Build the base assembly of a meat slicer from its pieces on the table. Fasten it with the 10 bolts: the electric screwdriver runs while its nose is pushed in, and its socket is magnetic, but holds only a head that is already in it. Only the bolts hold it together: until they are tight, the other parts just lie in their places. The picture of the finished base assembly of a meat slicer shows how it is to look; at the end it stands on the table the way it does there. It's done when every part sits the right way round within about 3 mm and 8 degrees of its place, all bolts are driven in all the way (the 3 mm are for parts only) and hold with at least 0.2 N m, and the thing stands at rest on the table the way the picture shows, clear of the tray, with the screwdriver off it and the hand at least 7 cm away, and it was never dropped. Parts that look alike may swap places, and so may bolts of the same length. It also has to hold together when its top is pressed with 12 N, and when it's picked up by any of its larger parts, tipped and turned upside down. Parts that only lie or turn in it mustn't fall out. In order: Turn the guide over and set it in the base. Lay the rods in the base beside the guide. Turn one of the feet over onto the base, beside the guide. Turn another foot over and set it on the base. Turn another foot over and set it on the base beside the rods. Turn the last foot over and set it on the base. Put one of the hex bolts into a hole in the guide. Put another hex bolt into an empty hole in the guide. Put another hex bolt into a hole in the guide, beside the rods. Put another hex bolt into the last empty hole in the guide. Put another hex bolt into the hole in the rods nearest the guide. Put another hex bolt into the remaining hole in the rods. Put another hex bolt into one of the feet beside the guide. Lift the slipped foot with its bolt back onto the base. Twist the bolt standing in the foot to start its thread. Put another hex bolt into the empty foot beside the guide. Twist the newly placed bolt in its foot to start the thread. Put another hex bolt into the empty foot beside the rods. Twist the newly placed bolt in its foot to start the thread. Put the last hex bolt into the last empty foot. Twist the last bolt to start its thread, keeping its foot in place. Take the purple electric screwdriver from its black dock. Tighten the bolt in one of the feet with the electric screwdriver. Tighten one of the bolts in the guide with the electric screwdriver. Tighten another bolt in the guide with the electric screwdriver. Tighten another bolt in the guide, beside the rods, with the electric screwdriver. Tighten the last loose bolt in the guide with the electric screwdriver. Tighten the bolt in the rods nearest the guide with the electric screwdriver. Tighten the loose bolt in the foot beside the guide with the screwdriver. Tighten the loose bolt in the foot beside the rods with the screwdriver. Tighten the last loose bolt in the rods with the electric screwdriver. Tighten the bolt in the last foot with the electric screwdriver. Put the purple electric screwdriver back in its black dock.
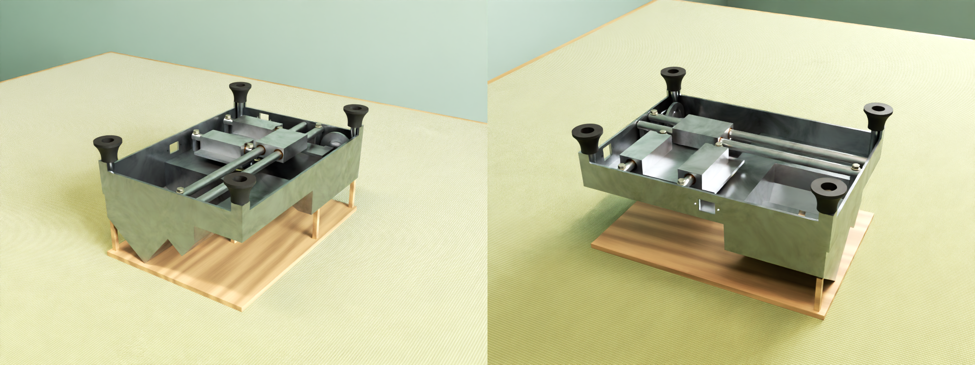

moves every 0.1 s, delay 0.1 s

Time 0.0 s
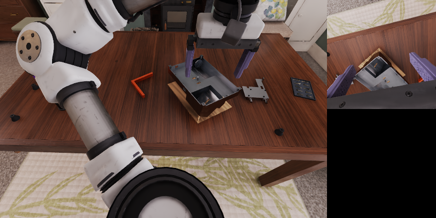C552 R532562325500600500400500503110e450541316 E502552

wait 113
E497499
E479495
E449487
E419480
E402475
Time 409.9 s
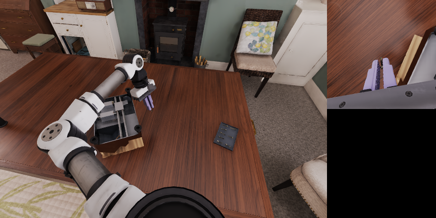C548 R480636376521596484438501421008e433589302 E511548

R446498506506501508500
R445498507506502508500
R446498509506502508500
R446498509506501508500
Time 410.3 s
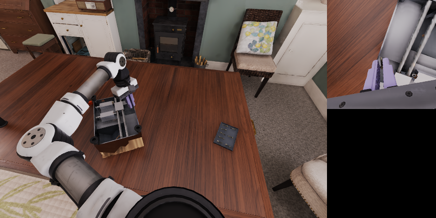C548 R457635379510599492436500423008e428585297 E511548

R447498508507501508500
R446497506507502507500
R446496506506502507500e493497488
R447497506506501507500
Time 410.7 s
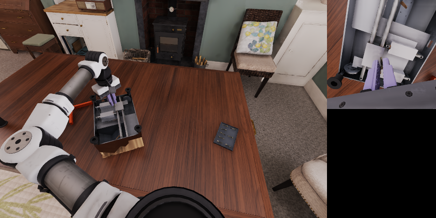C548 R434633382500600502434501425008e425581292 E511548

R451499507506501507500
R460502506506501506500
R471506504504501505500
R484507503502500503500
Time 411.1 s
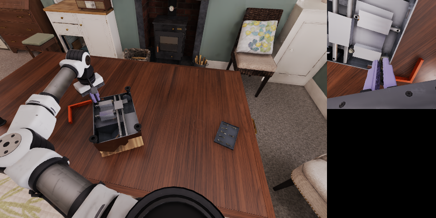C548 R416633385491599509433501426008e424579289 E511548

R494506502
hold
R500501500
hold
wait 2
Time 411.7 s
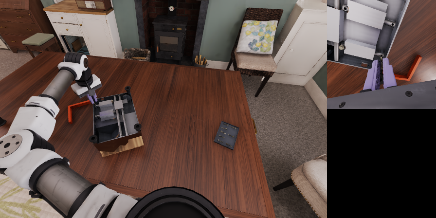C548 R415634385490599510433501425008e424580289 E511548

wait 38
R500501500
R500503499
R500504499
R500505500
R500505500
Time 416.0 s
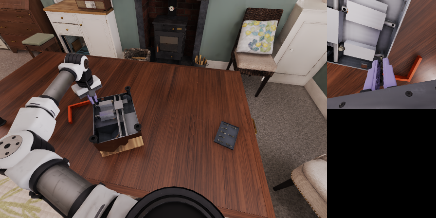C548 R415635385490599510433501425008e424580289 E511548

R499504500501500500500
R499502501502500501500
R499502501503500503500
R499502501505500506500
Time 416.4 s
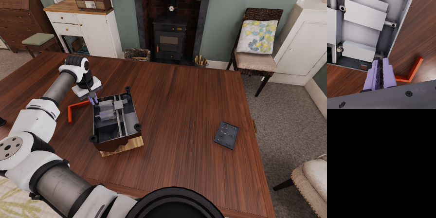C548 R414637385489599511433501425008e423581288 E511548

R500502500507500508500
R501501500508500509500
R501501499508500509500
R501501499508500509500
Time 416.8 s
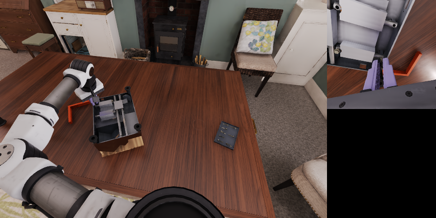C548 R415637385476594522433501425008e420581282 E511548

R501501499508500509500
R501501499508500508500
R501502499506500505500
R501503499503500503500
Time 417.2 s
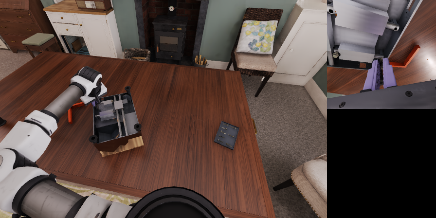C548 R415638384466588532433501426008e419582276 E511548

R500503499
R500502500
hold
hold
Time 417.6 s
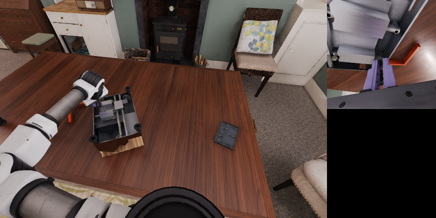C548 R415639384464587533433501426008e419582276 E511548

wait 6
R500500500500500500515
R500500500500500500504
hold
hold
hold
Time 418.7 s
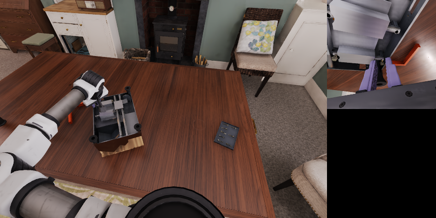C548 R415639384464587533433501426019e419582276 E511548

hold
hold
hold
hold
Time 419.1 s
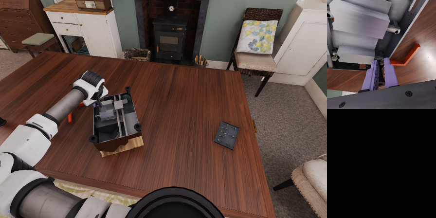C548 R415639384464587533433501426012e419582276 E511548

hold
hold
hold
hold
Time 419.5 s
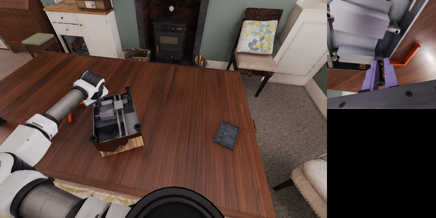C548 R415639384464587533433501426012e419582276 E511548

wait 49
R500499500
R501497499
R502493498
R505489497499500499500
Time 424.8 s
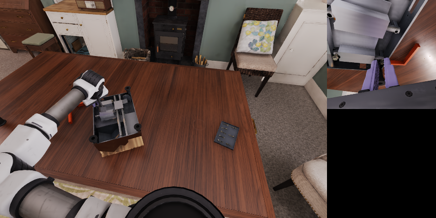C548 R416637384464587533433501426012e418581276 E511548

R512487496498500498500
R524490495496499496500
R535495494495498494500e503498510
R544499493493498492500
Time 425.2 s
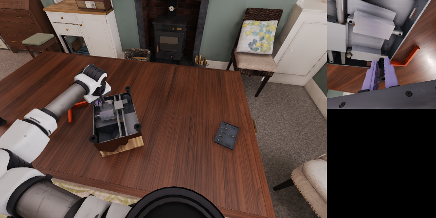C548 R425632382469591528434501425012e419578278 E511548

R549502492492498491500
R552501493492497491500
R554503492491497490500e509506521
R554504491491497490500
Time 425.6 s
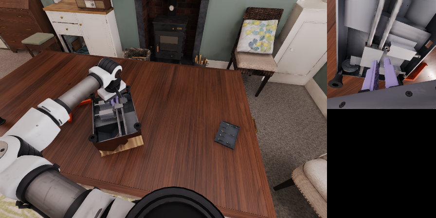C548 R447633378481597516437501422012e422579286 E511548

R554504490492497490500
R554503490492498489500
R554502491492498489500
R553502491492497490500e513512520
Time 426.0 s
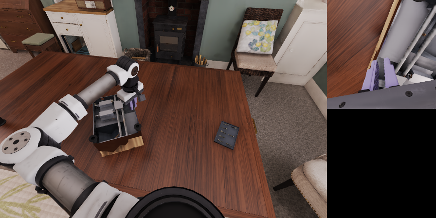C548 R470635374495600504440501420012e426582294 E511548

R553503490492497490500
R552504491493497489500
R550507491493498489500
R549510492493498490500
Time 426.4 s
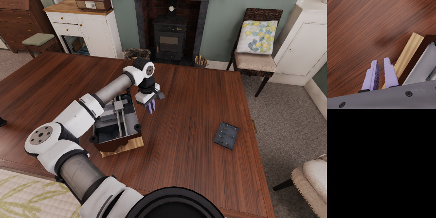C548 R492637370511599494444501417012e432589302 E511548

R550513492493497490500
R550515492493497490500
R549516492493498489500
R549517492494498489500
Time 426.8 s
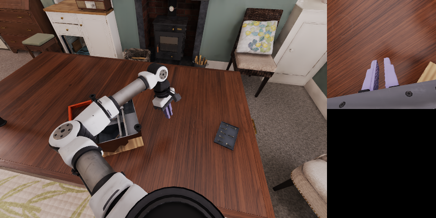C548 R516644367528595483447500415012e439597308 E511548

R550516492494497490500e519527511
R550515492494497490500
R549514492494498489500
R548514493494498489500
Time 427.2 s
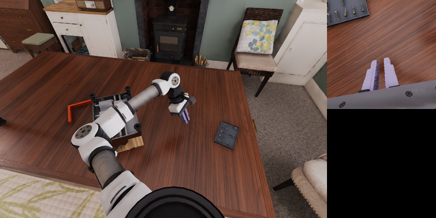C548 R537650363542587476450500413012e448607313 E511548

R548515493494497489500
R549516494495497489500
R549515494495498490500
R545514493495498491500
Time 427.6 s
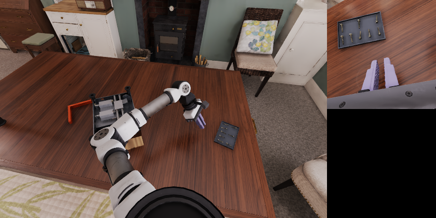C548 R558656361555578470453499412012e458616316 E511548

R537512494496498492500
R525508496498498494500
R514503498499499496500
R506501499
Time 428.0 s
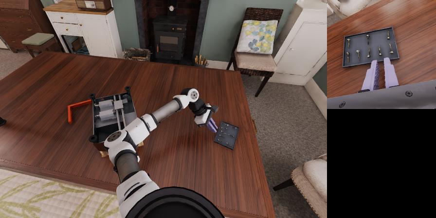C548 R567659359561573469455500411012e464622317 E511548

hold
hold
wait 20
R500501500
R502502499
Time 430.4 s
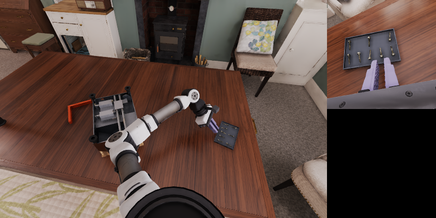C548 R568659359562572469455500411012e464622317 E511548

R506504497
R511507495
R513509494
R512509494
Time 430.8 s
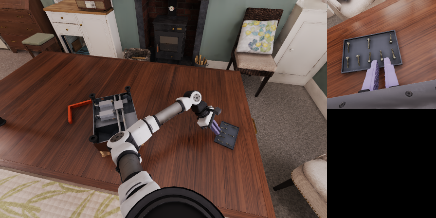C548 R572662357562572469455500411012e466623317 E511548

R509508496
R506506497
R504505498
R503505498
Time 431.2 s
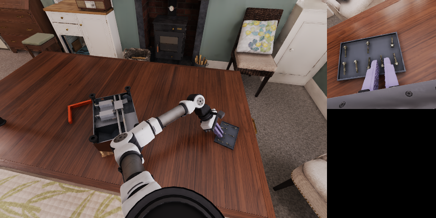C548 R575665356562572469455500411012e468624317 E511548

R502504499
hold
R500501500
R500501500500500500488
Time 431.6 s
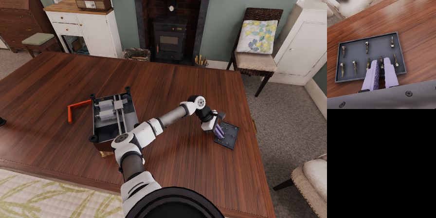C548 R575666356562572469455500411012e468625317 E511548

hold
hold
hold
hold
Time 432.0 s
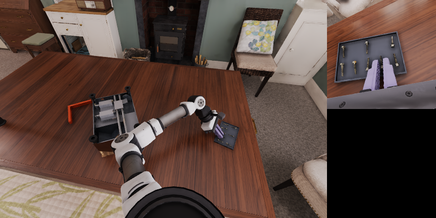C548 R575666356562572469455500411008e468625317 E511548

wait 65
R500498500
R499495500
R495490500500500501500
R490486501501501502500
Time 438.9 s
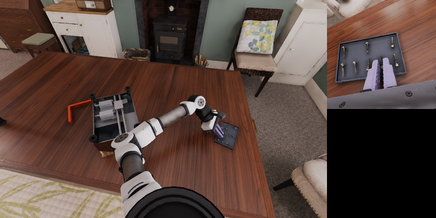C548 R575665356562572469455500411008e468624317 E511548

R479483503502502505500
R467481505503504507500
R458480506504505508500e479481498
R454481505505505509500
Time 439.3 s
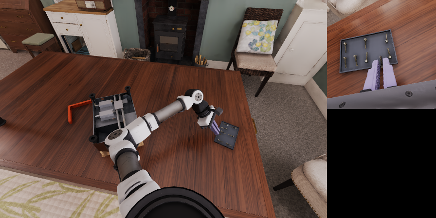C548 R564657357555578470452500412008e461617317 E511548

R452482505505505509500
R452481506505505509500
R452481506506505509500
R451481506506505509500
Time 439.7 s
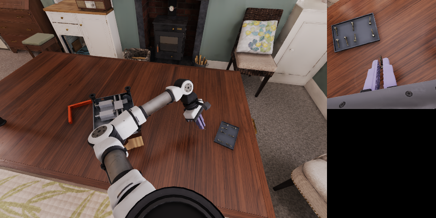C548 R544649359542587473446500416008e450607315 E511548

R451481506506505509500
R451480507506505509500
R451480507506505509500
R451481507506505509500
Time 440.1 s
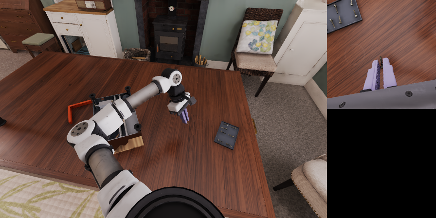C548 R523641362528594479440501420008e441597310 E511548

R450484508507505509500
R449488509507505509500e483485484
R449492509507505509500
R449495509507505509500
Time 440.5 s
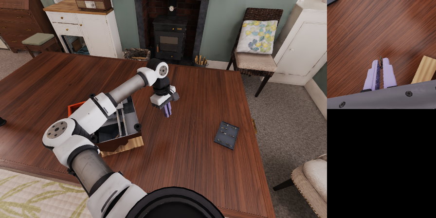C548 R501635365515598487434500425008e433589303 E511548

R448497509508505509500
R447498508508505508500
R447497508509505508500
R448496509509505508500
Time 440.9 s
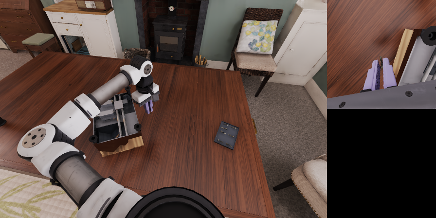C548 R479634369502600498429500430008e426585294 E511548

R449495509509506508500
R449496509509506508500e489496477
R450497508509505508500
R451499506508504507500
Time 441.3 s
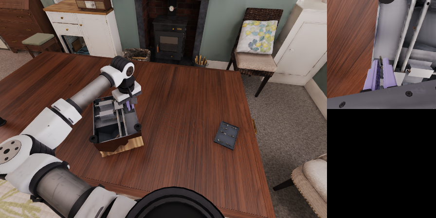C548 R457633373491599512423501437008e421584284 E511548

R459502505507504506500
R470504504506503504500
R483506503504502503500
R492506502
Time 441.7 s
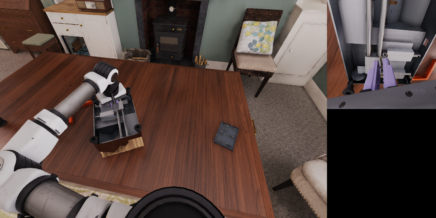C548 R441634374485596522420501441008e419584277 E511548

R498504501
hold
hold
hold
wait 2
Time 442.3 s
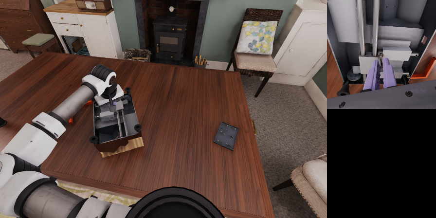C548 R440636375484596522419500441008e419584277 E511548

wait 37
R500502500
R500503500
R500504500
R500505500
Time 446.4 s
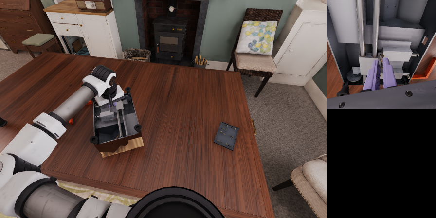C548 R440637375484596522419500441008e419585277 E511548

R501505500
R500504501
R500503501501500501500
R500502501503500502500
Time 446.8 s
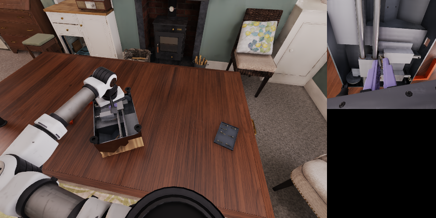C548 R440638375483596523419500441008e419586277 E511548

R500501500505500503500
R499502500507500504500
R500502500508500506500
R500501499510500508500
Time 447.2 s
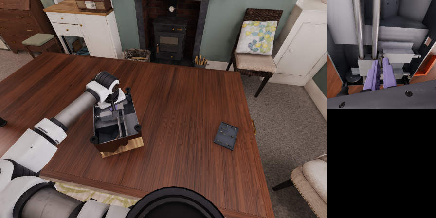C548 R440639375477592532419500441008e418586273 E511548

R501501499511500508500
R501501499511500508500
R501500499510500507500
R501500499510500507500
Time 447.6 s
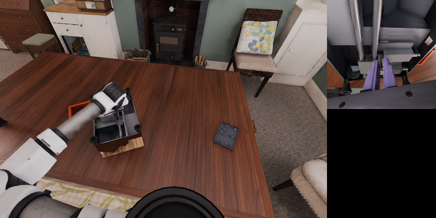C548 R441639374466581547419500441008e417588268 E511548

R501501499508500506500
R501502499505500503500
R500502499
hold
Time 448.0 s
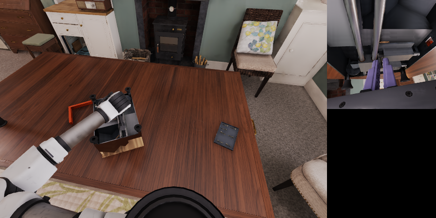C548 R441640374462577552419501441008e417590265 E511548

hold
hold
hold
hold
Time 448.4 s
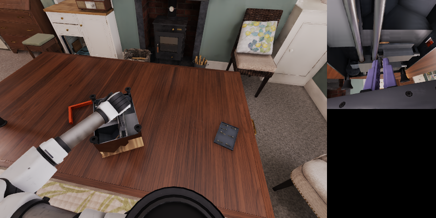C548 R441640374463577552419501441008e417590265 E511548

hold
hold
hold
R500500500500500500514
R500500500500500500504
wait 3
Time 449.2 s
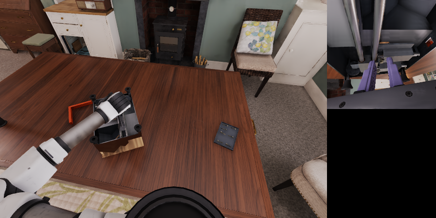C548 R441640374463577552419501441022e417590265 E511548

hold
hold
hold
hold
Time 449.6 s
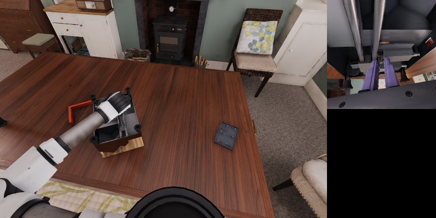C548 R441640374463577552419501441012e417590265 E511548

hold
hold
hold
hold
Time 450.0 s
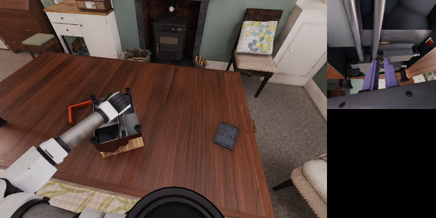C548 R441640374463577552419501441012e417590265 E511548

hold
hold
hold
hold
